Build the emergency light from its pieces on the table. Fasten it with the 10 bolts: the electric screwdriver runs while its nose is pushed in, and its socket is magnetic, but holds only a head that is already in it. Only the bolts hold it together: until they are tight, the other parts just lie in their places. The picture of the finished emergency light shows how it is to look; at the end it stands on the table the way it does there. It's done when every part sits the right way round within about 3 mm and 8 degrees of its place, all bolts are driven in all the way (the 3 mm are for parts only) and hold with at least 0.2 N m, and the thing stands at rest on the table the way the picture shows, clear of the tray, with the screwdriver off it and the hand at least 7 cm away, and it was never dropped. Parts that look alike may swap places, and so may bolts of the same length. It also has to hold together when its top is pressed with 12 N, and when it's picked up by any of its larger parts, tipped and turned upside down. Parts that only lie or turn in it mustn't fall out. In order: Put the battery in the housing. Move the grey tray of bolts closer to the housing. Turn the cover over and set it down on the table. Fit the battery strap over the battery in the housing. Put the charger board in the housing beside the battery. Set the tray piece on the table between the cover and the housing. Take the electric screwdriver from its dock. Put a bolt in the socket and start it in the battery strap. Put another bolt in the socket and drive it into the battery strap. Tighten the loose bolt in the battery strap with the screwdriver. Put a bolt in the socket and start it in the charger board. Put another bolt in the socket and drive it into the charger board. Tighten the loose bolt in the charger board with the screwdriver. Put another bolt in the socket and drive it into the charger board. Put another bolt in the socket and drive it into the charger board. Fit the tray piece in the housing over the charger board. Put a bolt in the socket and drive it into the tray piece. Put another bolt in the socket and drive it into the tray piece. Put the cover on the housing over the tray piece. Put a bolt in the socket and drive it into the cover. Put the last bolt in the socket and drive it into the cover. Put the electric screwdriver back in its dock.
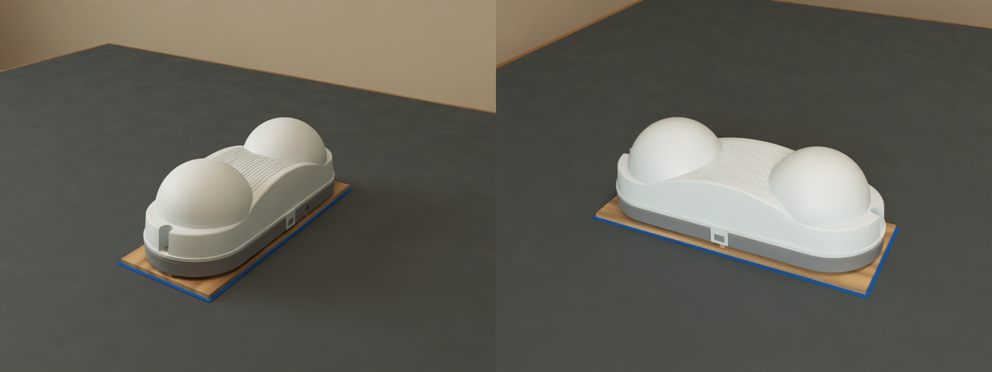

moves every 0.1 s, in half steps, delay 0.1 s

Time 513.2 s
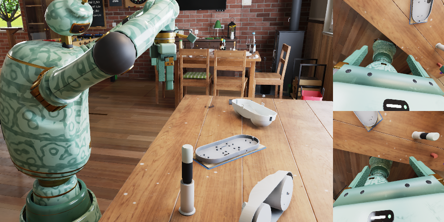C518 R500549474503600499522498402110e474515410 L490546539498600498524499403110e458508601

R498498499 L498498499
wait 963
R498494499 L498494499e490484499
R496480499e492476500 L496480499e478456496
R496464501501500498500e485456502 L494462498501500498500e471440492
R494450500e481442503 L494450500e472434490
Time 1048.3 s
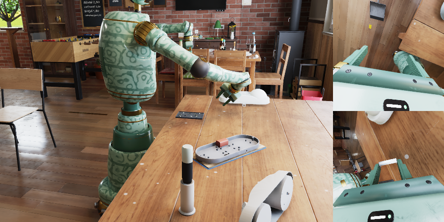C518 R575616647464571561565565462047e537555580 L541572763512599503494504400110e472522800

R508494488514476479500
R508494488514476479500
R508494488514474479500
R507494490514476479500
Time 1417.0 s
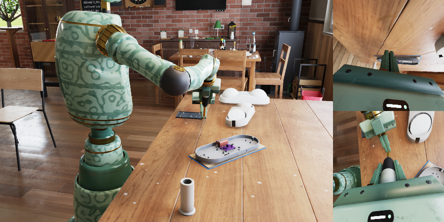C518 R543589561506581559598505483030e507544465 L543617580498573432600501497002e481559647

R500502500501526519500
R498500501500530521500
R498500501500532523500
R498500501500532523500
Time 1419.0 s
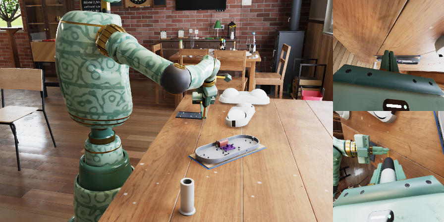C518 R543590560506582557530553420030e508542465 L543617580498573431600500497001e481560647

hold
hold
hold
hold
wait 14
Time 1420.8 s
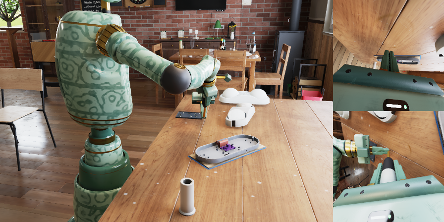C518 R543590561506582557530553420030e508542465 L543616580498573431600500497001e481560647

hold
hold
hold
hold
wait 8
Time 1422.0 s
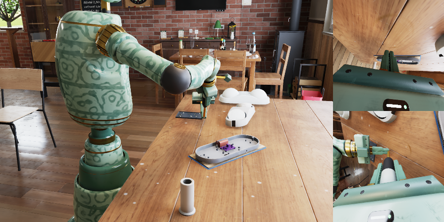C518 R543590561506582557530553420030e508542465 L543616580498573431600500497001e481560647

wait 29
R498496501
hold
hold
R500498500500498500500 L498500499500500500515
L498500499500500500509
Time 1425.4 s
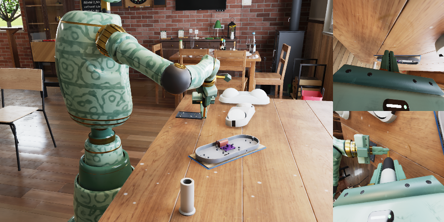C518 R543590561506582556530552420030e508542465 L543616580498573431600500497001e481560647

R498498499
hold
hold
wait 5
R499494498
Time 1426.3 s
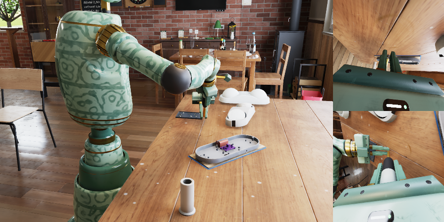C518 R543590561506582556531552420030e508542465 L543617580498573431600501497010e481560647

R500486494
R499480487
R501478482498498499500
R504480478494496498500 L500498500
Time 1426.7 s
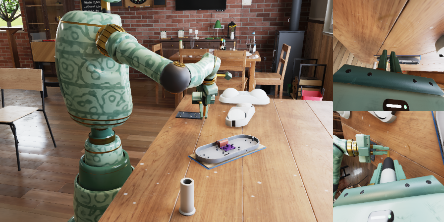C518 R543587559506583556531552420030e507541464 L543617580498573431600501497010e481560647

R512484470488490497500 L501494504
R521492462480484497500 L499490512
R528498458474480495500 L497488526505504497500
R532500459472478494500 L495488540511508497500
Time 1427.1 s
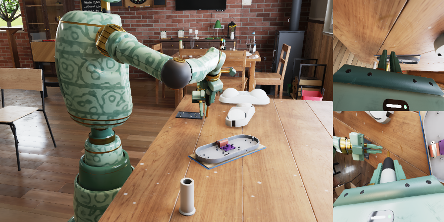C518 R546585552503588547539542418030e508538464 L543615582498573432600500497010e481559648

R533500457471476494500 L492494552518514495500
R531500457471476494500 L487504561523518492500
R531500455471476492500 L486506565526522491500
R533498455473478492500 L486506565527522493520
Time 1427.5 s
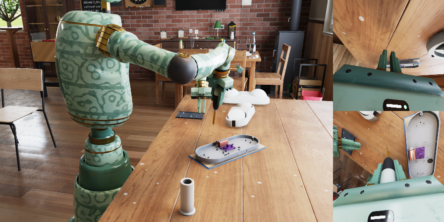C518 R554585541501597525557521420030e513535469 L541615595494583445598496483010e481555656

R533496455471478494500 L486506565527522493500e503476528
R533498457471478494500 L488506565527522491500
R527504464475480493500 L487506567527522491500
R520508472483484495500 L487506567527522491500
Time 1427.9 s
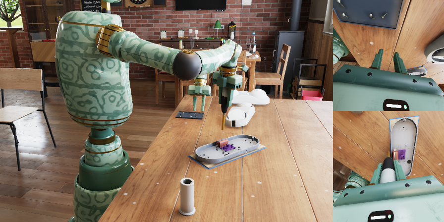C518 R560585533502600508568504427030e516533472 L539616608493592462595494469030e481552661

R511512482490490497500 L490506566526522491500
R507512491494496498500 L489508568527522493500
L490506566527522493500
L492504560525520492500
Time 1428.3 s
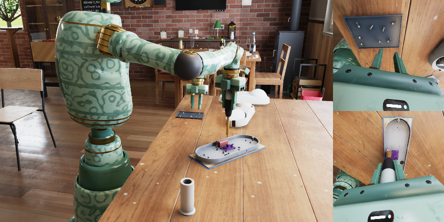C518 R563588530503600501572498431030e517533474 L537618622494598482588496453030e480549667

L493502548519514493500
L493502531512510495500
L496502515
L499500504502502501500
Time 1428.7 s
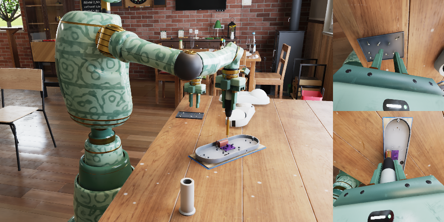C518 R563588530503600501572498431030e517534474 L536618631498600494583499444030e478548671

hold
hold
hold
hold
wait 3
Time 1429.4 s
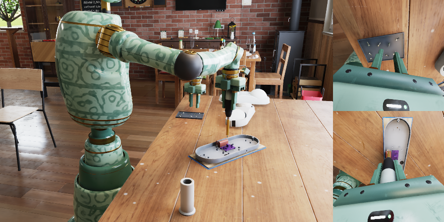C518 R563588530503600501572498431030e517534474 L536619631497600494582499443030e478547671

hold
hold
hold
hold
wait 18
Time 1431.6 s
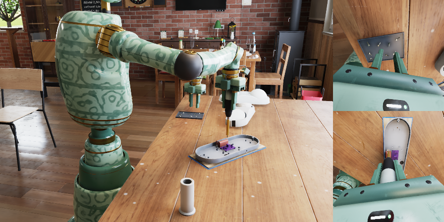C518 R563588530503600501572498431030e517534474 L536619631497600494582499443030e478547671

hold
hold
hold
hold
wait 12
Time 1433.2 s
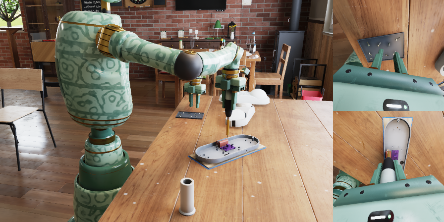C518 R563588530503600501572498431030e517534474 L536619631497600494582499443030e478547671

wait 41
R498500499 L498504499500500500479
R498506499 L498512499500498500500
R498512499 L498522499501496498500
R498516499 L498532499501496498500
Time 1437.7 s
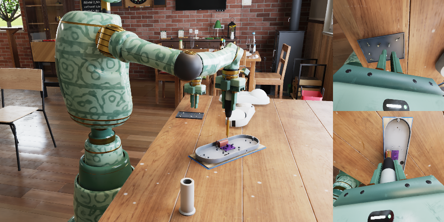C518 R563589530503600501572498431030e517534474 L536620631497600494583499444008e478548670

R498516499 L498536499500496500500
R496516501 L497532497
R496512499 L498524499
R498506499 L498518499
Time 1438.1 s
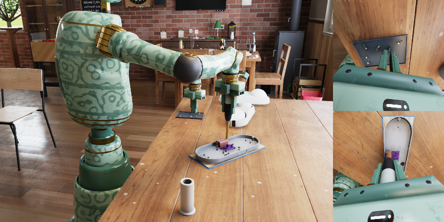C518 R562594530503600501572498431030e517536474 L536628631497600494584499446008e477552668

R498500499 L500512500
R498500499 L500506500
R498500499
R500500500
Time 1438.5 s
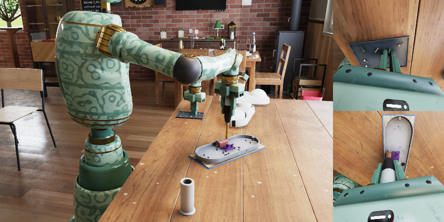C518 R562594529503600501572498431030e517536474 L536630631497600494584499446008e477553667

hold
R498498501
hold
R498498499
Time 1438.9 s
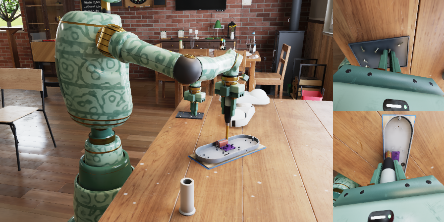C518 R562595530503600501572498431030e517537474 L536630631498600494584499446008e477553667

R499500498
R500500500
R500500500
hold
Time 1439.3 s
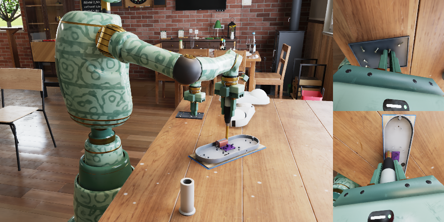C518 R562595529504600501572498431030e517537474 L536630631498600494584499446008e477553667

hold
hold
hold
hold
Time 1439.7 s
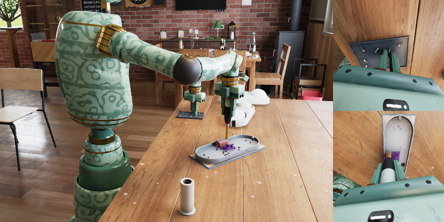C518 R563595529503600501572498431030e517537474 L536630631498600494584499446008e477553667

hold
hold
hold
hold
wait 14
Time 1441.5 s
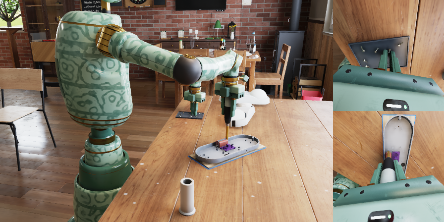C518 R563595529503600501572498431030e517537474 L536630631498600494584499446008e477553667

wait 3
R499500502
R499502502 L500500500500498500492
R499502502
R500500500
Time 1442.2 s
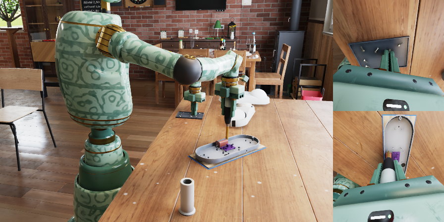C518 R563596530503600501572498431030e517537474 L536630631498600494585499447002e477553667

R500500500
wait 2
R500500500
hold
L498496501
R498502501 L498486501
L499476502
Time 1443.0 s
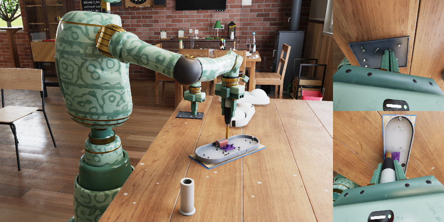C518 R563596530503600501572498431030e517537474 L536630631498600494585499447002e477553667

R498502499 L500472500
R499502498 L500474500
hold
R501502498
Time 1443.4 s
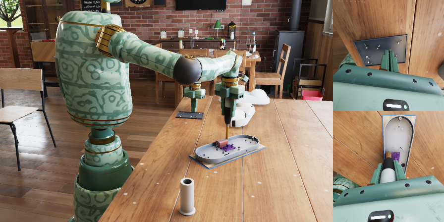C518 R563596530504600501572498431030e517537474 L536625631498600494585499447002e477551669

hold
hold
R500504500
hold
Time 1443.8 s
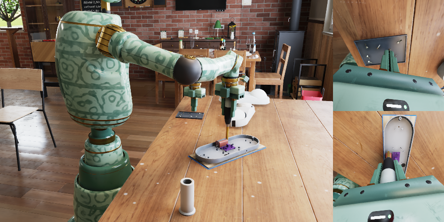C518 R563596530503600501572498431030e517537474 L536624631498600494585499447002e477551669

R500506500
R500508500
R498510499
R498510499
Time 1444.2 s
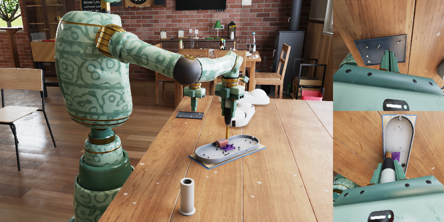C518 R563597530503600501572498431030e517538474 L536624631498600494585499447002e477551669

R500510500
R500510500
R500510500
R500512500
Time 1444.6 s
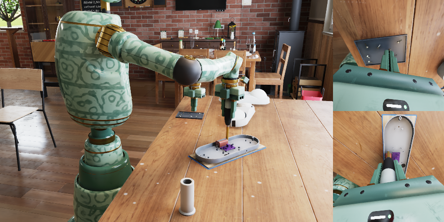C518 R563597530503600500572498431030e517538475 L536624631498600494585499447002e477551669

hold
R498512499
R498514499
hold
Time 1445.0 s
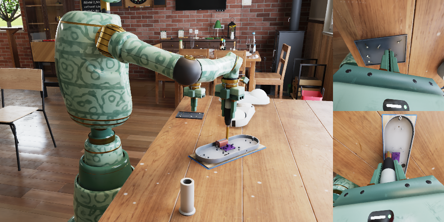C518 R563597530503600500572498431030e517538475 L536624631498600494585499447002e477551669

hold
R498514499
hold
hold
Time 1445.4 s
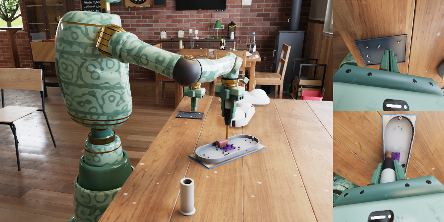C518 R563598530504600500572497431030e517538475 L536624631498600494585499447002e477551669

hold
hold
hold
hold
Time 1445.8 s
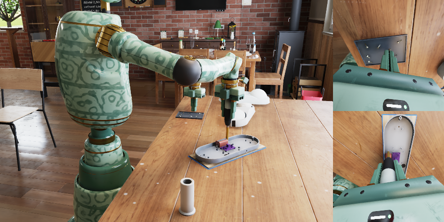C518 R563598530504600500572497431030e517538475 L536624631498600494585499447002e477551669

hold
hold
hold
hold
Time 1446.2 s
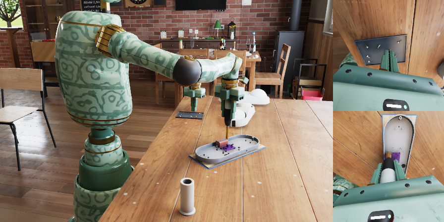C518 R563598530504600500572498431030e517538475 L536624631498600494585499447002e477551669

hold
hold
hold
hold
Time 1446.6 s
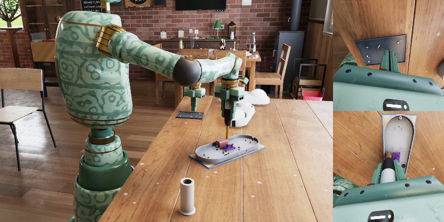C518 R563598530504600500572498431030e517538475 L536624631498600494585499447002e477551669

hold
hold
hold
hold
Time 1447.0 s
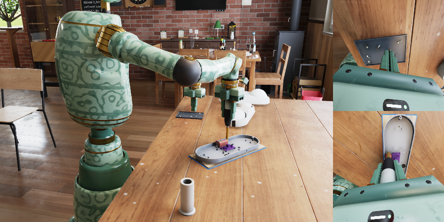C518 R563598530504600500572498431030e517538474 L536624631498600494585499447002e477551669

hold
hold
hold
hold
